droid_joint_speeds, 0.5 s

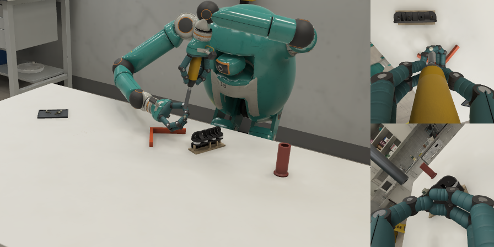R joints 46 55 -37 106 139 -28 46, 495 -39 84, 26 96 -7, 69 -24 -68, 0, tips 0 -7 129, 12 4 131, -12 2 130. L joints 125 44 -71 90 -73 88 44, 496 -24 238, 1 -18 -98, 85 -52 10, 23, tips 0 21 145, 12 -18 146, -12 -19 146. Torso joints 390. Base. Camera 2035 654 772, -84 -38 -38, -43 90 5

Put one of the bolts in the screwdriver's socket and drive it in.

[0.00, 0.00, 0.00, 0.00, 0.00, 0.00, 0.00, 1.00, 0.000, 0.000, 0.000, 0.000, 0.000, 0.000, 0.000, 0.000, 0.000, 0.04, -0.12, -0.08, 0.03, -0.12, 0.03, 0.06, 0.93, 0.000, 0.000, 0.000, 0.000, 0.000, 0.000, 0.000, 0.000, 0.000, 0.000, 0.000, 0.000, 0.000]
